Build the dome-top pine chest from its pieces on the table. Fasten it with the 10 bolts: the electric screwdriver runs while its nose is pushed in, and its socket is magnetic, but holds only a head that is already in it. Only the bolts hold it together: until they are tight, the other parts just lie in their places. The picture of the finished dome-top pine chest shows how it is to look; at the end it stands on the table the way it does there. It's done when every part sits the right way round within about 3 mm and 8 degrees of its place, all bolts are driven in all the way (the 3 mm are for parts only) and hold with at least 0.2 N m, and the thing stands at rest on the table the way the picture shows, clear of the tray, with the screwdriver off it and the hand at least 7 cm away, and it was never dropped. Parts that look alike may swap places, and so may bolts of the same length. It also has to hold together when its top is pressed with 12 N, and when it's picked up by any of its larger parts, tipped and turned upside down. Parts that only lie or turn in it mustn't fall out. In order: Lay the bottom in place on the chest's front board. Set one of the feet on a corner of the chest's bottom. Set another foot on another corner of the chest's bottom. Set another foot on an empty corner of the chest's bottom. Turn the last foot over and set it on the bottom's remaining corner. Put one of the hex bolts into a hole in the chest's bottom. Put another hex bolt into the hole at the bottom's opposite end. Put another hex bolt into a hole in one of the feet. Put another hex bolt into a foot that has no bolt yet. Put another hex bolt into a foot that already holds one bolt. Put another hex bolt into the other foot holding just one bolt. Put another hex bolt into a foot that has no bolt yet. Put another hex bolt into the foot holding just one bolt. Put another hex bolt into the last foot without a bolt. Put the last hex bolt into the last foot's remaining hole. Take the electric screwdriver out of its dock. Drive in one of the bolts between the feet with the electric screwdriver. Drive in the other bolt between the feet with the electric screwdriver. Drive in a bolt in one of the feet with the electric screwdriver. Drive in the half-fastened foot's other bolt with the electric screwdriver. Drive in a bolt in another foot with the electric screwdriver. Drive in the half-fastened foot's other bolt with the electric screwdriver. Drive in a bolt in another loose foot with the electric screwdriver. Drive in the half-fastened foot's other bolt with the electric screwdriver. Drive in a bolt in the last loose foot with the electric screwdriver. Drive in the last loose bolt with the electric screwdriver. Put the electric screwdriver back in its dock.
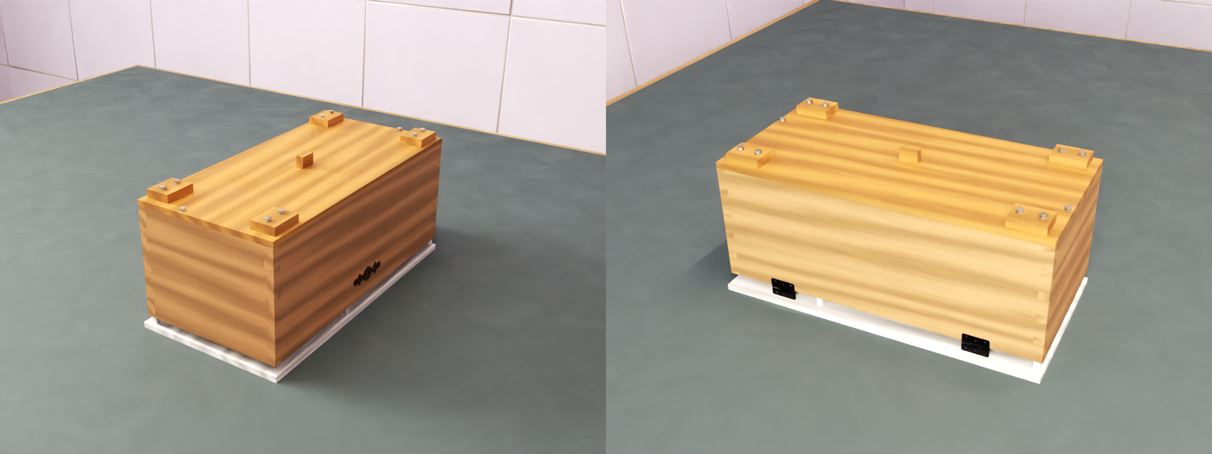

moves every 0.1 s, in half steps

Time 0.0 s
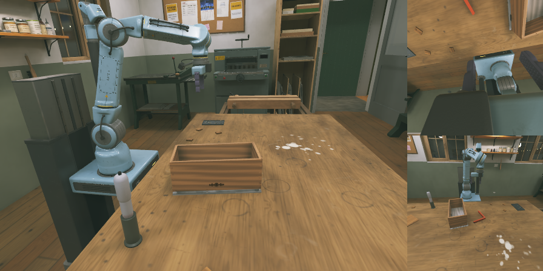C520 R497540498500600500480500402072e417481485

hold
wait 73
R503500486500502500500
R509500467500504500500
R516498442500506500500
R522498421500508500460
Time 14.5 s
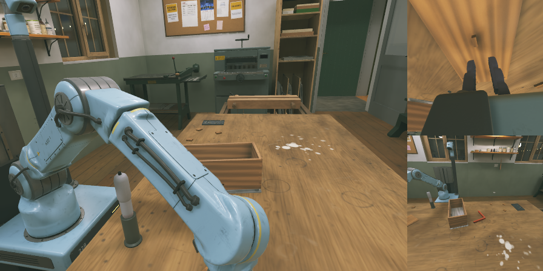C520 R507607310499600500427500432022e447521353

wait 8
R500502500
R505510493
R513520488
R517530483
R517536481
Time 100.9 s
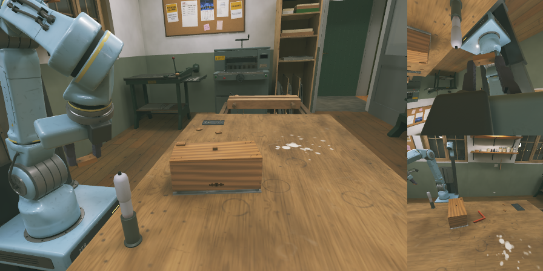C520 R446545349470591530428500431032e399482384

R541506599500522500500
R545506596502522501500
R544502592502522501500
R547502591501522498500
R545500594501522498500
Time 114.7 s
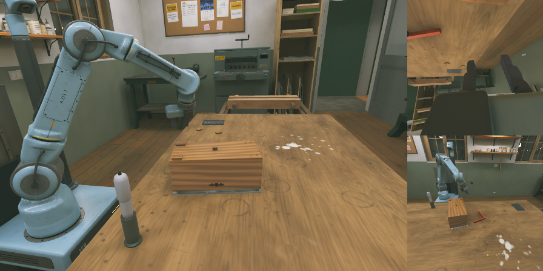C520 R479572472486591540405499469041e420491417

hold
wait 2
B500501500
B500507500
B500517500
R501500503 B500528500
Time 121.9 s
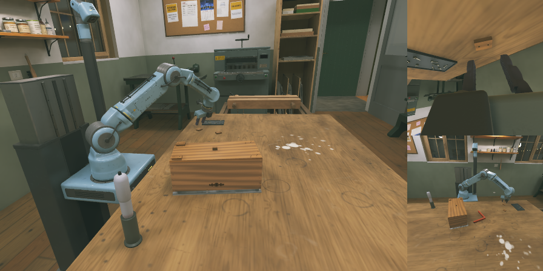C520 R493608594469591528431499428041e459526525

R488532509500504500500
R488542509
R494542504
R497528501
R500514500
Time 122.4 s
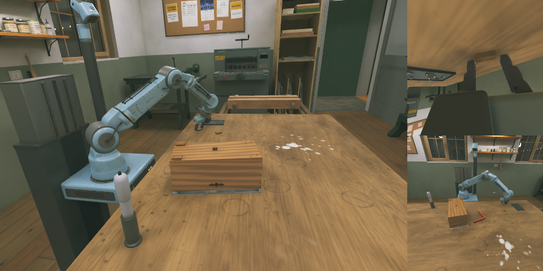C520 R491618595469591529430499429041e460530528

R500506500
hold
hold
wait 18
R500500500500502500460
R500500500500502500460
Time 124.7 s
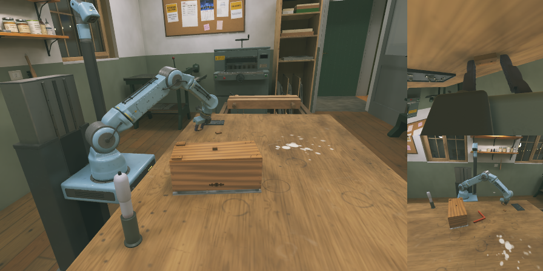C520 R491618595470591529429499429036e460530528

R500500500500500500464
hold
hold
hold
R500496500
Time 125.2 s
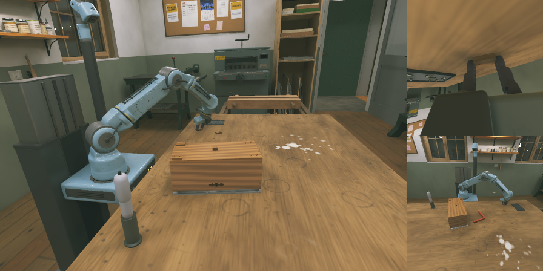C520 R491618595470591529429499429032e460530528

R504482495
R507464486500502500500
R516454459500508500500
R524454432500514500500
R532456416500516500500
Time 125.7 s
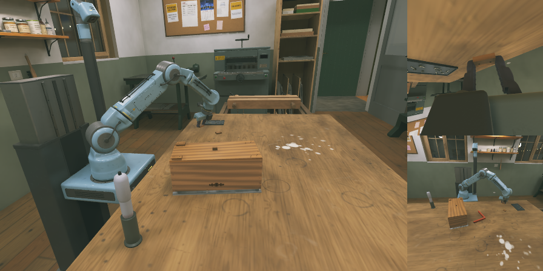C520 R495609587472591531425499434032e459522521

R534458410500516500500
R534462408500516500500
R537462407500516500500
R534460408500516500500
R531456411500516500500
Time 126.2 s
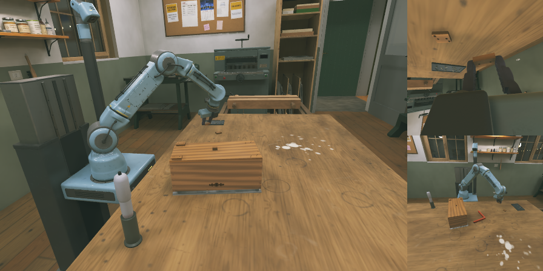C520 R504598562477591535416500446032e457510504

R530456413500516500500
R533456412499516502500
R534460415499516502500
R533462418500516500500
R531462418500516500500
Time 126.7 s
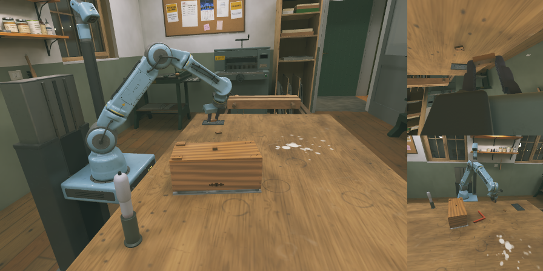C520 R512588540482591538409499458032e455503491

R533458412500516500500
R532456408500516500500
R529456406500516500500
R531462405498516499500
R534472404498516499500
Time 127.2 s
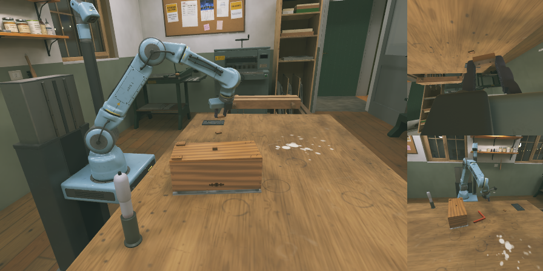C520 R521576515488591540404500473032e452499480

R531488405500514500500
R530498402500514500500
R533504399500514500500
R536504398500512500500
R536502398500512500500
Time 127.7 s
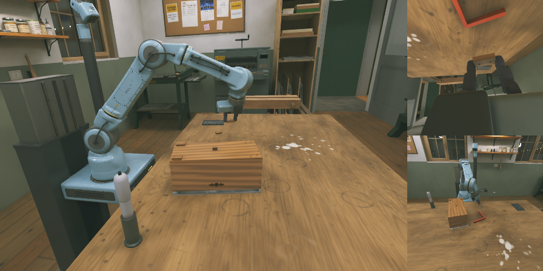C520 R531574485494591541401499487032e457502469

R534498402500512500500
R537502401500512500500
R539504401500514500500
R534502408500512500500
R528502421500510500500
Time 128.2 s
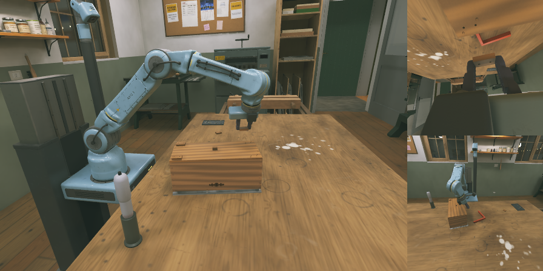C520 R541574458499591542400499499032e464511457

R519514445
R507522473498504499500
R502516494
hold
hold
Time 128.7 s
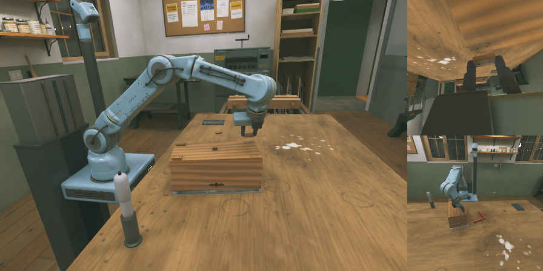C520 R544577451500591541400499502032e467515453

hold
hold
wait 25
R499508502
R497520509503500499500
R498526512
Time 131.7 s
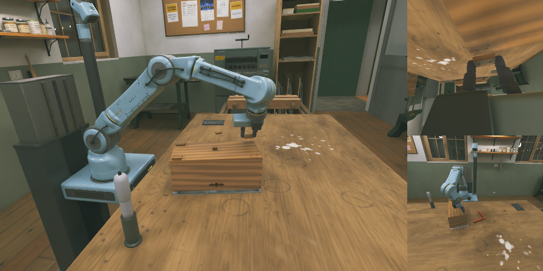C520 R544579452500591542400500502032e467515454

R501526509
R502522505
R501514503
R500508500
R500508500
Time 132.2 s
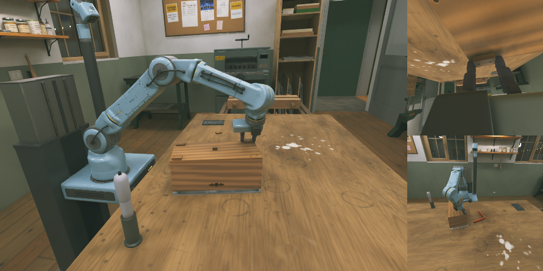C520 R544584453501591542400500502032e468516454

hold
R498506499
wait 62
R500502500
R500500500500500500514
R498500499500500500508
hold
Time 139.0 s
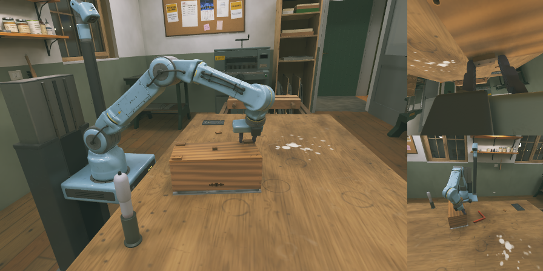C520 R544585453501591542400500502038e468516454

hold
R500500500
R503498499
R504494499
R502480501
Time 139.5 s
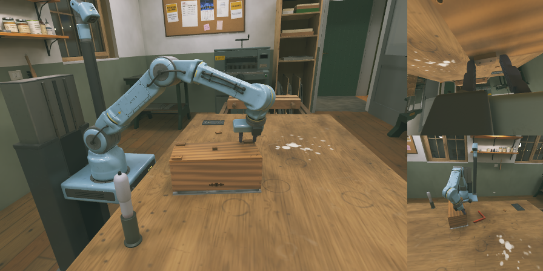C520 R544584453501591542400500502040e468516454

R497468508497500501500
R489470537491496501500
R482484568483494500500
R479494584479492499500
R476498587477492498504
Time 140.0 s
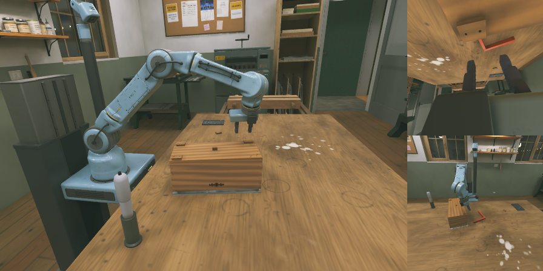C520 R541578466499595532400500498040e464509464

R472500586477492500500
R472498586477492500500
R473502588477492498500
R473504590477492498497
R476502581477494498500
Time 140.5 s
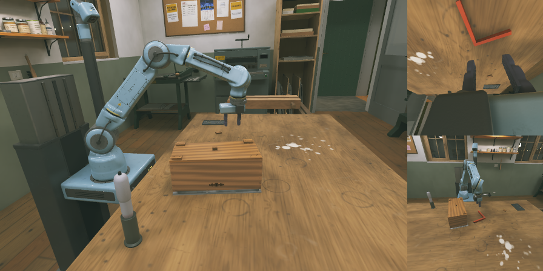C520 R533579490499599511400500491044e456502483

R479502565482494498500
R483500547487496500500
R489498532490496499500
R496498518
R498500506
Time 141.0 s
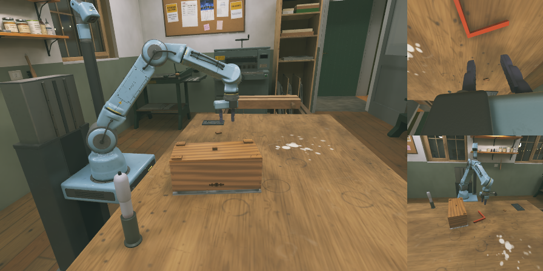C520 R529579501500600499401500487042e452501492

hold
hold
hold
B500503500
B500513500
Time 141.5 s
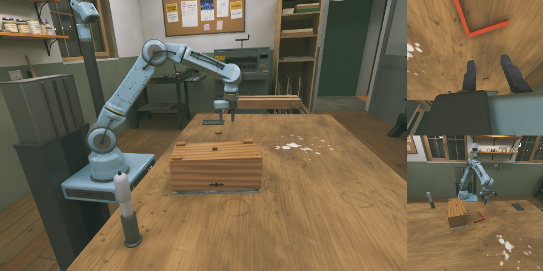C520 R529579502500600499401500487042e452501492

B500528500
B500541500
B500548500
B500548500
B500540500
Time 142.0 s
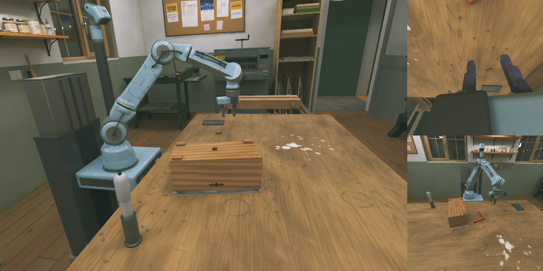C520 R534579525500600499401500487042e457501513

B500526500
B500511500
hold
hold
hold
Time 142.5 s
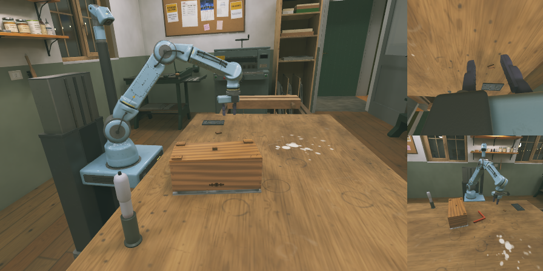C520 R535579529500600499401500487042e458501520

hold
hold
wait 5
R498502506498500499500
R495510521492498499500
R487520542484494498500
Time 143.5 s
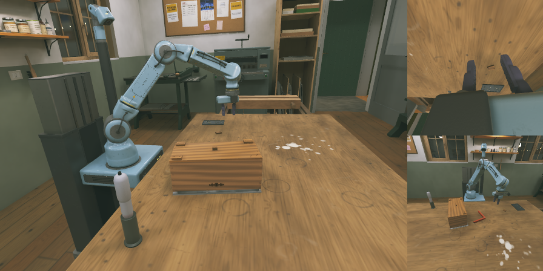C520 R534580533501600495401500486042e458501522

R482530564476490496500
R479536577470490494500
R478542581468490493500
R477544579468490493500
R475544582468488493500
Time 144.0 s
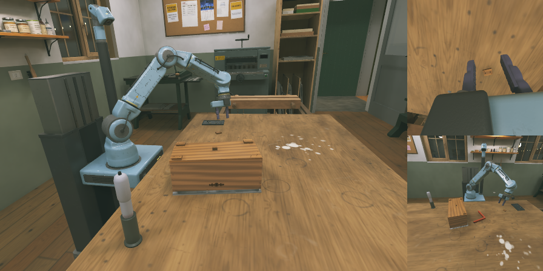C520 R528590551507595471403500477042e454507542

R476542585468488493500
R477542583467490491500
R476542581470490489500
R479538573474490491500
R485532556479492493500
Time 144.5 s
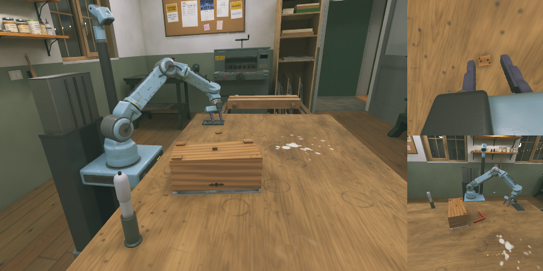C520 R522602575520581445406500466042e449521565

R491532533487494495500
R496526511
hold
hold
R500500500
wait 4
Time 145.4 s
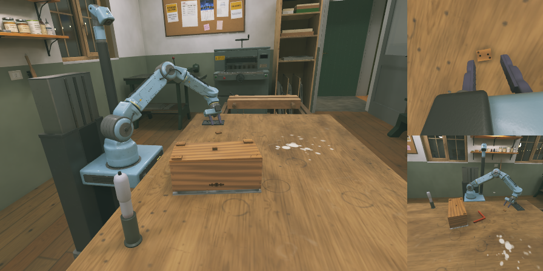C520 R521606578522579443407500464042e448527570

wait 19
R501504498
R506514494500502500500
R508528488
R507538486500502500500
R505540487500502500500
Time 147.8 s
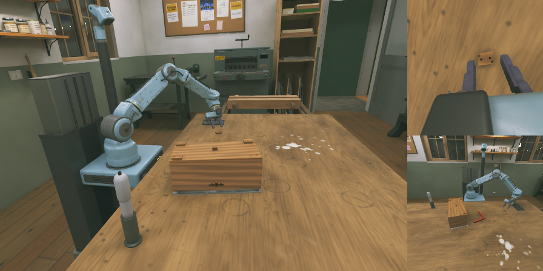C520 R522611575521579442406500466042e450529571

R501536490
R500526494
R499516496
R501510498
hold
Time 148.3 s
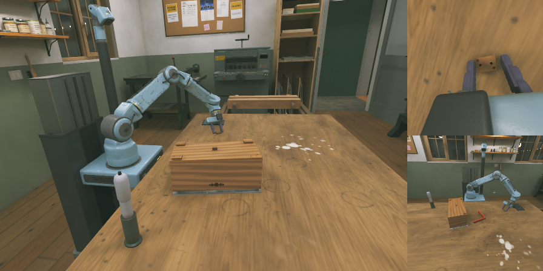C520 R522618574521579442406500466042e452532571

hold
hold
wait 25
R500500500500500500460
R500500500500500500460
R500500500500500500461
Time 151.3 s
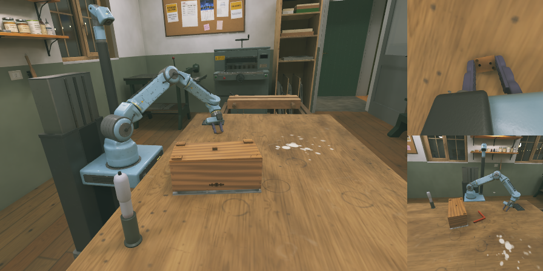C520 R523618574521579442406500466033e452532571

hold
hold
hold
R500494500504500501500
R499486502511500504500
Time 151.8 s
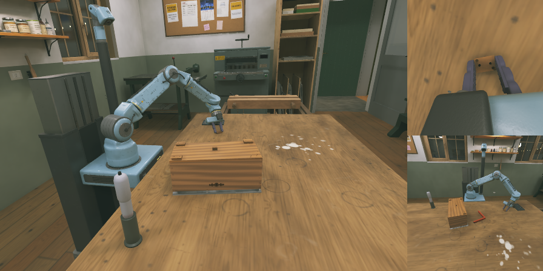C520 R522617574520580444406500466032e452532571

R500484500526500509500
R498488499545500516500
R499490497557500520500
R499490497560500521500
R498492499562500522500
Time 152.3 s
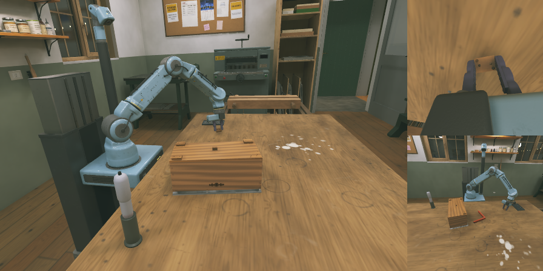C520 R522614574505599485406500466032e459518552

R498492499562500522500
R499494502562500522500
R501502503562500522500
R501508503562500522500
R501508503562500522500
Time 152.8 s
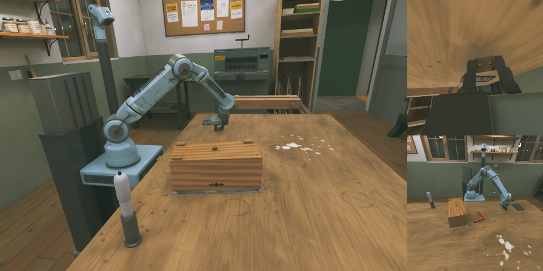C520 R522615574485590541406500467032e474517522

R500506500560500521500e561556380
R501504498557500520500
R501504496547500517500
R498506499532500511500
R497510501519500507500
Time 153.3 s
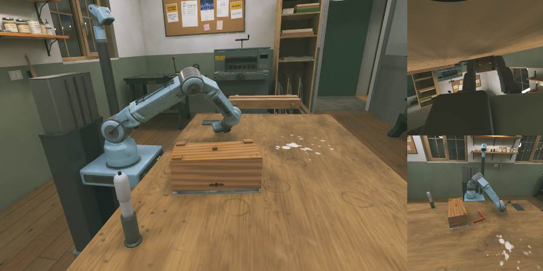C520 R522616574474563573406500467032e486531497

R499510502
R500508500
R500504500
R500502500500500500514
R500500500500500500511
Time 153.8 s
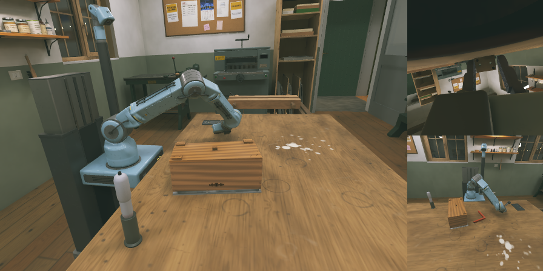C520 R522617574474562574406500467044e487534495

hold
hold
R502498501496500499500
R507494505489500496500
R506494506474498491500
